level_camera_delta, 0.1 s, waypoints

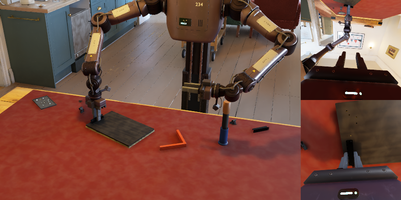R -292 965 1655, 0 100 -1, 78 0 -63, 17. L 157 697 1469, -96 0 29, -29 0 -96, 32. Base. Camera 1007, 0 46 89, 100 1 0

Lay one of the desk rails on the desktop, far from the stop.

R500502502500499500483 L499500500500500499501 B500499500
